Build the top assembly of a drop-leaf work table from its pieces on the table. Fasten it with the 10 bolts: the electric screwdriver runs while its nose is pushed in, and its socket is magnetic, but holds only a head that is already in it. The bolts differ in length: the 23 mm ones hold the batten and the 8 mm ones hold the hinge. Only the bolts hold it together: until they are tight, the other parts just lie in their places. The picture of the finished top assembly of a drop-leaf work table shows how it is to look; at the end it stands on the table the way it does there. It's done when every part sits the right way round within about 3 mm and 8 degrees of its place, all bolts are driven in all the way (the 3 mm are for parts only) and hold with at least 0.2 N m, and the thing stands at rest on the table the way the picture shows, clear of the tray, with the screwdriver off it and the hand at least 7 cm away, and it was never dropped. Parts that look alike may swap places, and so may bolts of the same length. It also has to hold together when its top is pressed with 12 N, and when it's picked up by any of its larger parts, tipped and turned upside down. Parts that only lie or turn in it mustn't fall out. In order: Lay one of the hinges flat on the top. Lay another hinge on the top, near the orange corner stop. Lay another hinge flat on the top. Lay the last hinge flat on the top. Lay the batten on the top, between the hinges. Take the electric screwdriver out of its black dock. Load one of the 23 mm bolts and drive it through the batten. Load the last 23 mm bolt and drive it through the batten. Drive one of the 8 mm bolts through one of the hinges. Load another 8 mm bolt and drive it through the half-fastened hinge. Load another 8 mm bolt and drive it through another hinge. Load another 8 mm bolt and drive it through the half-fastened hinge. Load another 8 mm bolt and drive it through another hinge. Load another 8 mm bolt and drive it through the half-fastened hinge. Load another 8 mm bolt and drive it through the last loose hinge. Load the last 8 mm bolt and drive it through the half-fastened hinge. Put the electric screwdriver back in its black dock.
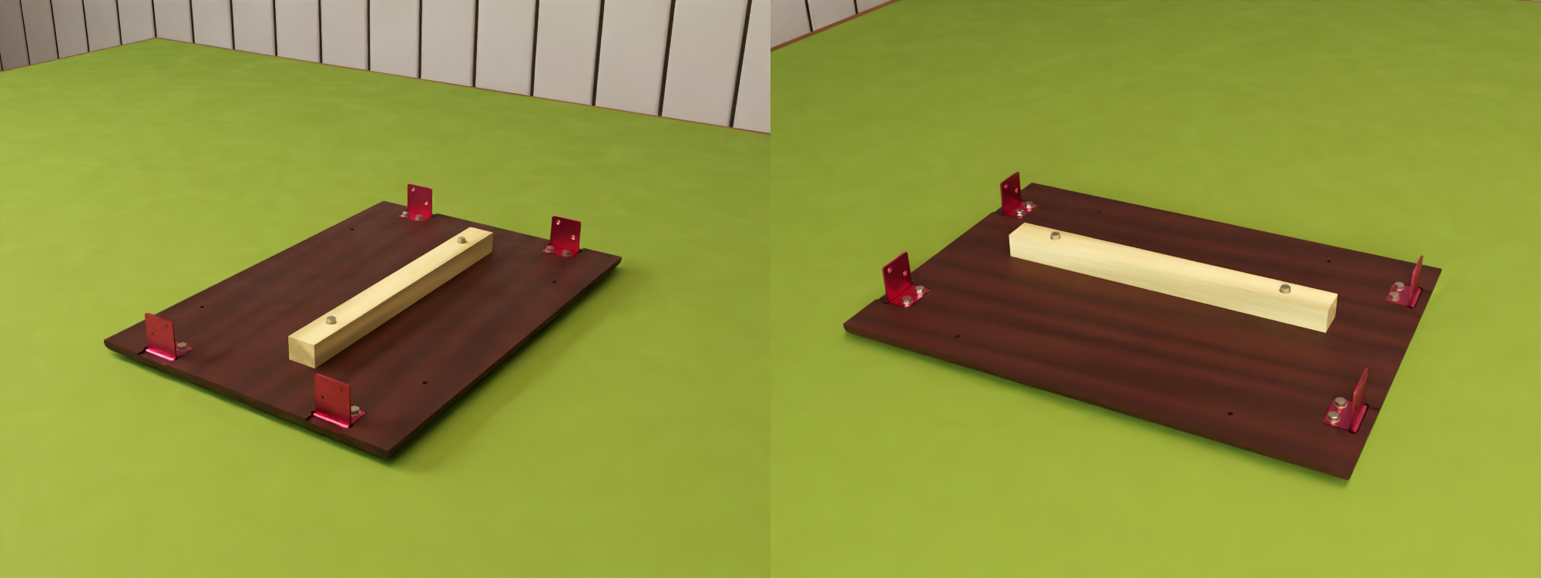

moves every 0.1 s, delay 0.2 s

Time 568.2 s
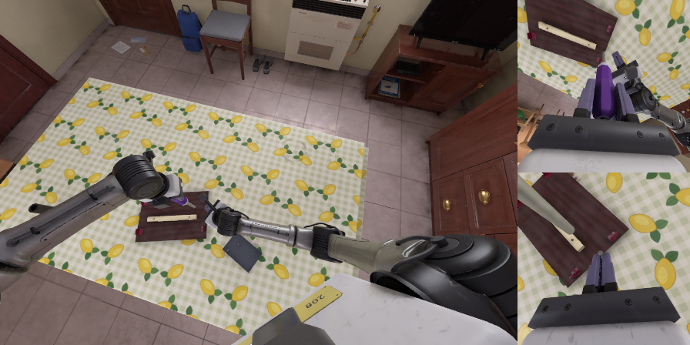C569 R450693287437567540556503583002e553657251 L435641283502600499597498524029e380579225

R498499501501501500500
hold
hold
hold
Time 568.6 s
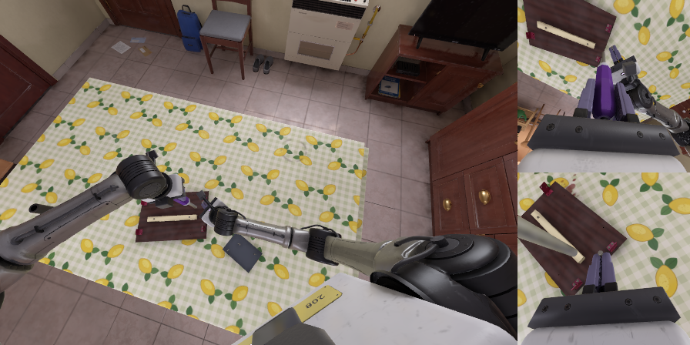C569 R447692289436563544559504581002e551657250 L436641283502600499597498524029e381579225

hold
hold
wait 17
L500499500500498500500
L501500501500495500500
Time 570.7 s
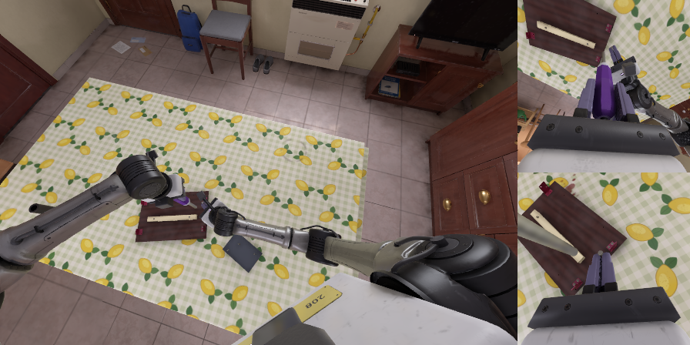C569 R447692289437563544559503580002e550657249 L436641283502600499597498524029e380579225

L502500503500489500500
L504500506500484500500e503500506
L504501507500482500500
R499500500 L503502506500481500500
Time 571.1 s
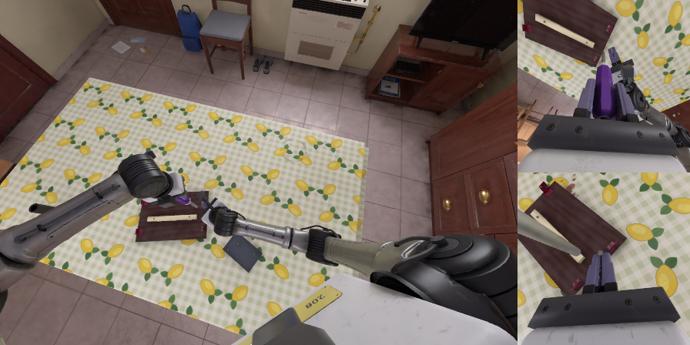C569 R447692289437563544559503580002e550657249 L437641284503600499593498535029e381580226

L502502504500485500500
L501501503500490500500
R500500500 L501500502500495500500
hold
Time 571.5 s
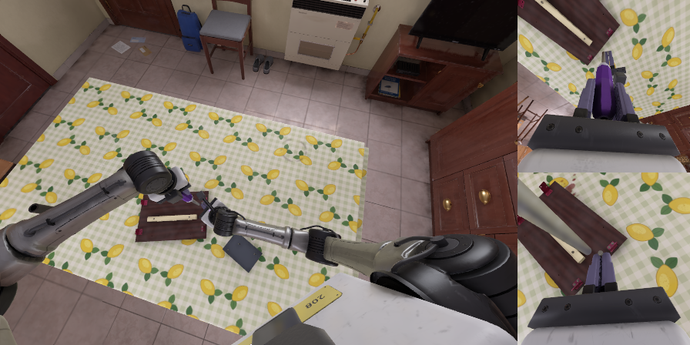C569 R449693288437563545560503580002e552658248 L440644286503600499583498556029e384582228

hold
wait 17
L501499501
L502499502
L503500503
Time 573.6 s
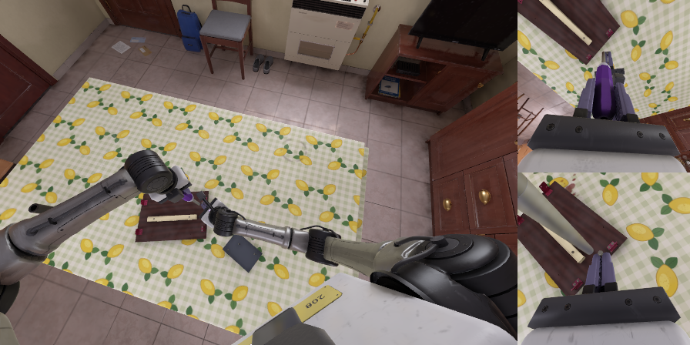C569 R449693288437563545560503580002e552658248 L441644286503600499581498559029e385583229

L504500504
L504500504
L504500503
R500499500 L502501501
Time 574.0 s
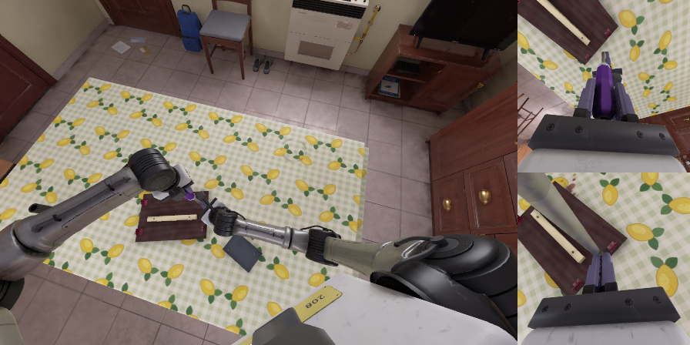C569 R449693288437563545560503580002e552658248 L442644288503600499581498559029e386583230

L500501500
L499501500
hold
L500501500
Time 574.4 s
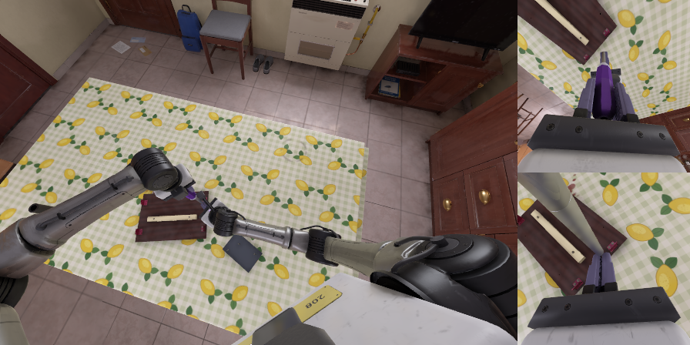C569 R449693288437563545560503580002e552658248 L443645288503600499581498559029e386583231

hold
L500501500
L500502500
L500502500
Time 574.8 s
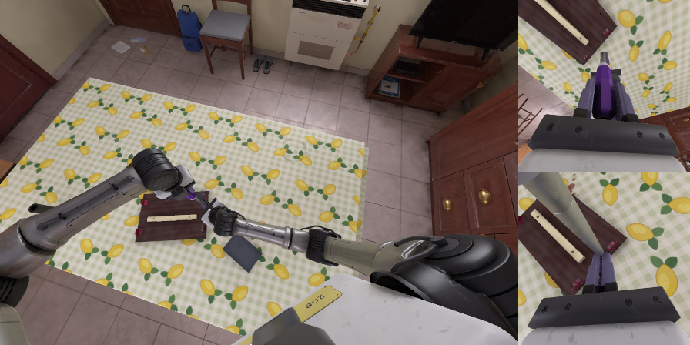C569 R449693288437564545560503580002e552658248 L443645288503600499581498559029e386584231

L501502500
hold
hold
hold
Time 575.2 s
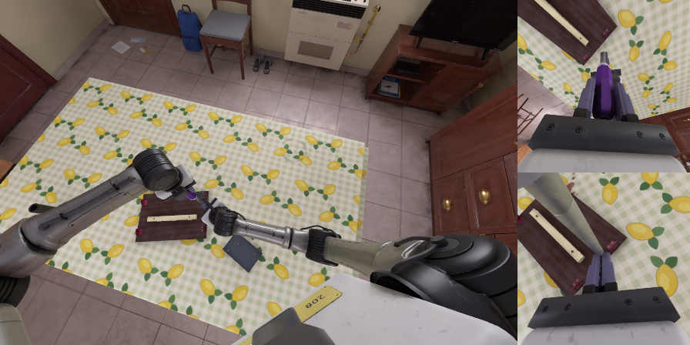C569 R449693288437564545560503580002e552658248 L443646288503600499581498559029e386584231

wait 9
L500501500
L500499500
L500498500
L501498500500500500500
hold
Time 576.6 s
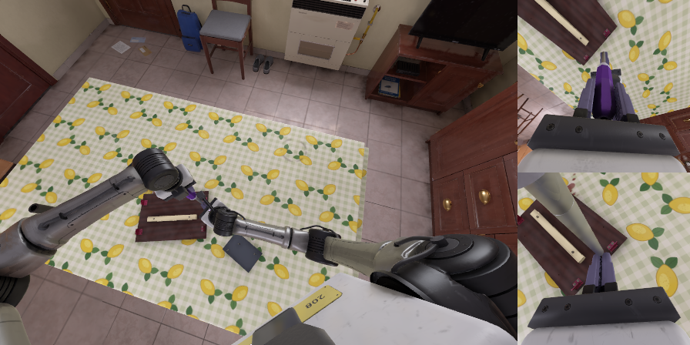C569 R449693288437563545560503580002e552658248 L443645288503600499581498559029e386584231

L501498500
hold
L500499500
L500500500
L500501500
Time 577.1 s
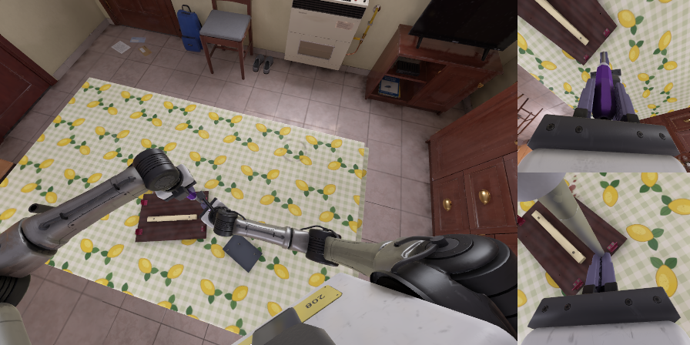C569 R449692288437563545560503580002e552658248 L443645288502600500581499559029e387584231

L500501500
L499501500
hold
L499501500
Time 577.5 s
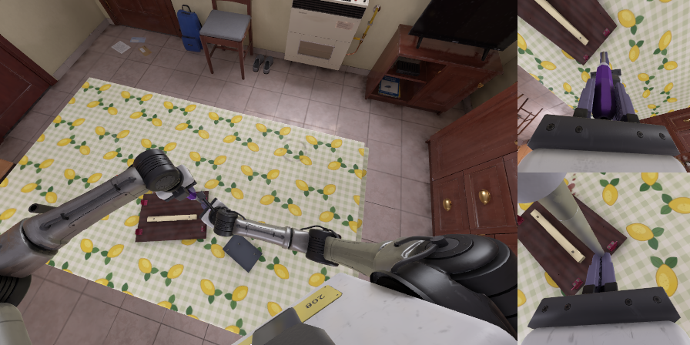C569 R449693288437564545560503580002e552658248 L443646288502600500581498559029e387584231

hold
hold
L500500500
hold
hold
R500499500
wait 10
R500499500500500500515
R500499500500500500512
hold
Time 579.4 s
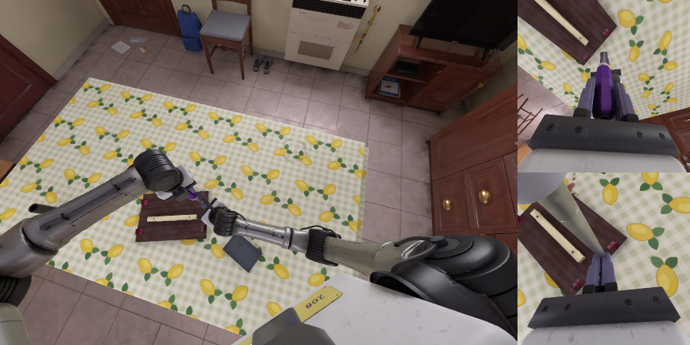C569 R449693288437564545560503580002e552658248 L443646288503600500581498559029e387584231

hold
hold
hold
Re502500509
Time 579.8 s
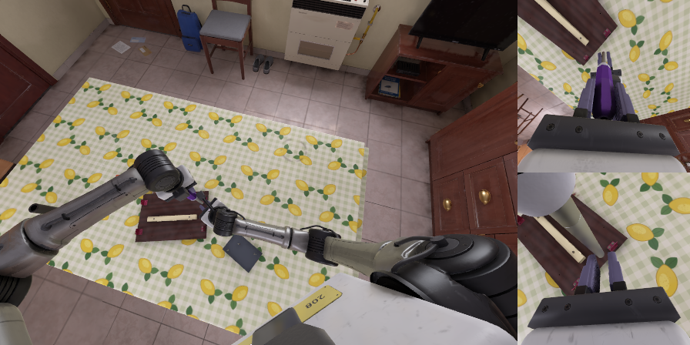C569 R449693288437564545560503580014e552658248 L443646288502600499581498559029e387585231

Re505498523 Le500496501
Re505495532
Re504493535
Re502491535
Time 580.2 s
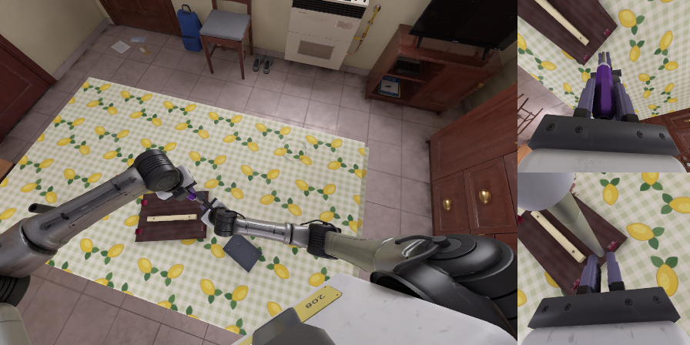C569 R449693288437564545560503580014e553658253 L443646288502600499581498559029e387584231

Re500489534
Re498488534
R500501500e498489529
R503501498 L499498500
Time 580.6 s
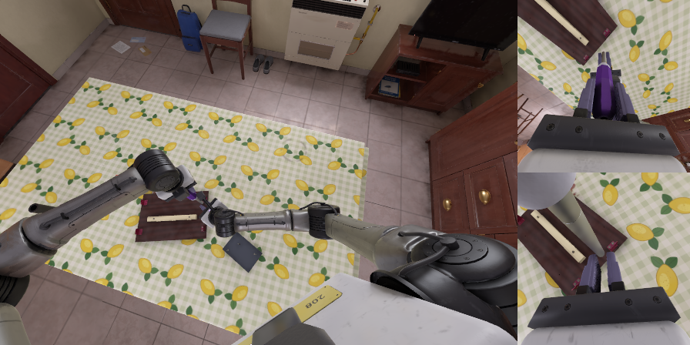C569 R449693288437564545560503580014e554654267 L443646288502600499581498559029e387584231

R507502495 L495497498
R512504490499503499500 L487498495
R514504488498506498500e508505490 L477499493
R515504487496511497500 L466502489
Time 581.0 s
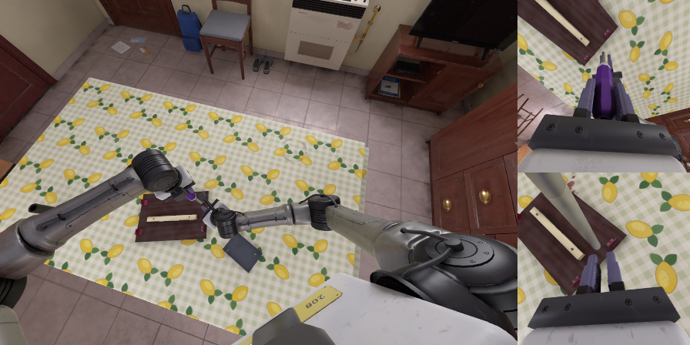C569 R451693287438564545561503580014e555651274 L442646288502600499581498559029e386583231

R514504488495517495500 L458505486
R512504487493521494500 L454506483
R511503489492524494500e486506474 L452506483e485495465
R511503490491525494500 L452506484
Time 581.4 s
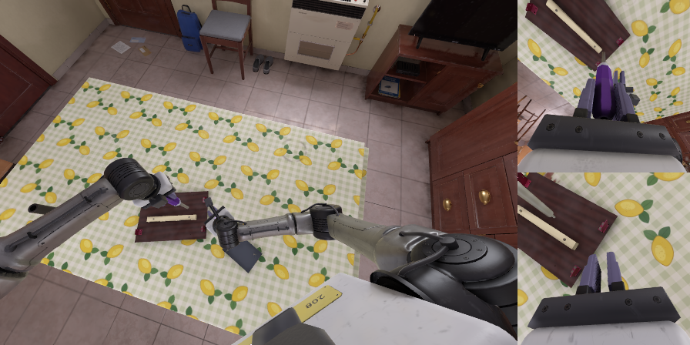C569 R458695280451570552575504566014e556654267 L426647282503600500581498559029e380582220

R511503490490525495500 L452505484
R511503488490525496500 L452506482
R510503488490525496500 L452507482e493495470
R510503488489525497500 L452506484
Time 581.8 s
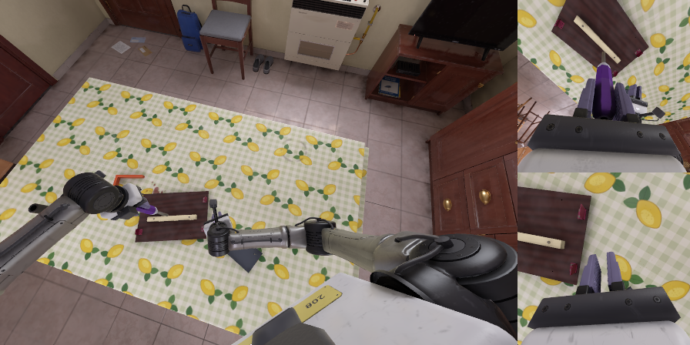C569 R463696274477581554594505533014e551657255 L405650275503600500581498559029e374581205

R510504488489525499500e489501480 L453505485
R510504487489524500500 L455508485
R510503487490524501500e493500483 L458510485
R509502487490525502500 L466513488
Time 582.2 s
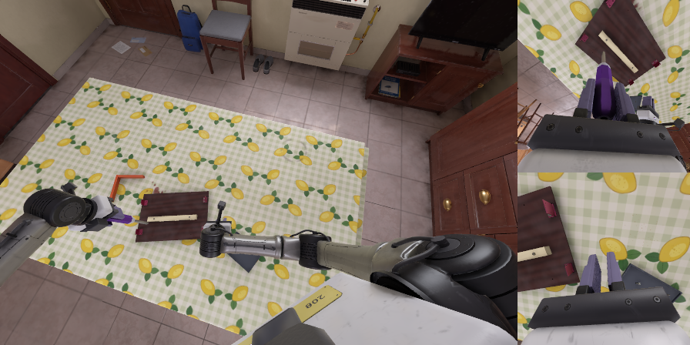C569 R465696269498590544600504495014e543656246 L382653268503600500581498559029e370579193

R508502488490525503500e497500486 L476515492
R508503487490524504500e501501494 L487513496
R508502488490524505500e504501494 L494509498
R508503488491524505500e507502494 L498504500
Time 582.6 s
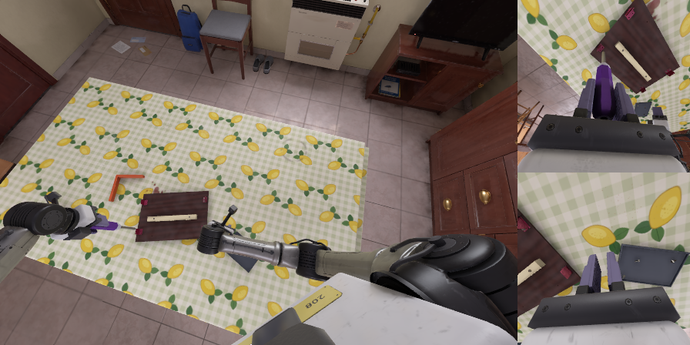C569 R469698261509596527590504457014e543657237 L371660263502600500581498559029e371581188

R507503487491524506504e508502489
R506503487492525508500
R506503487493525508500
R506503486494524509500e513501479
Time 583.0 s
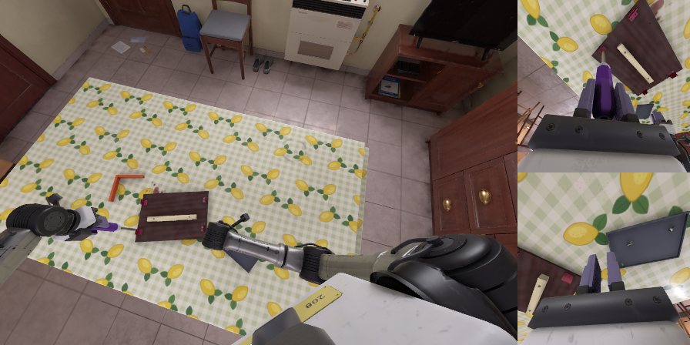C569 R472699256507599510568503427014e546658234 L370662263502600500581498559029e372582188

R506502487495524510500e519502486
R507502489496524510500
R505503490496525510506
R502506491497525510500e512495472
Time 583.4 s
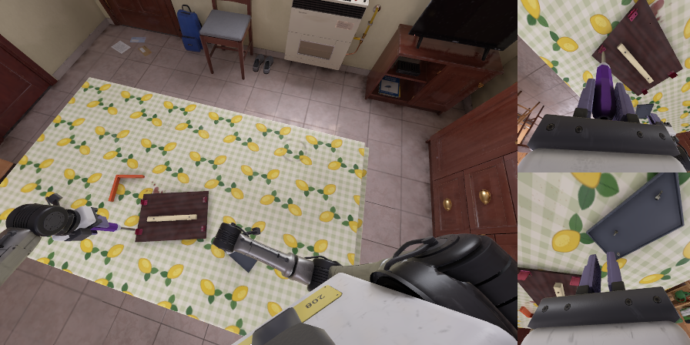C569 R474699250495600501535503406014e552658225 L370662263502600500581498559029e372582188

R501508494499524510500
R501512498500520509500e512498486
R500514499500515507500
R500512501500509505500
